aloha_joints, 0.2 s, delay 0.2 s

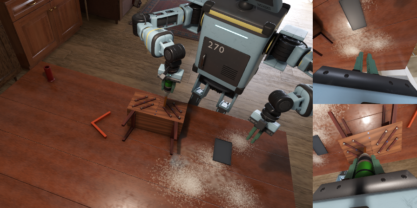R joints 95 30 -83 102 -92 95 52, 434 -112 293, 0 -1 -100, 35 -94 1, 37. L joints 104 74 -104 126 -109 67 -133, 406 329 252, 34 -5 -94, 17 98 1, 12. Torso joints 512. Base. Camera 1142 270 1019, -59 -36 -73, -60 79 9
[1.807, 1.290, -1.823, 2.207, -1.910, 1.169, -2.325, 0.11, 1.650, 0.522, -1.457, 1.781, -1.613, 1.665, 0.902, 0.34, 0.512, 0.000, 0.000, 0.000]

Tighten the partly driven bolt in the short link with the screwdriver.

[1.809, 1.290, -1.821, 2.207, -1.910, 1.169, -2.325, 0.11, 1.640, 0.524, -1.464, 1.782, -1.623, 1.656, 0.900, 0.00, 0.512, 0.000, 0.000, 0.000]
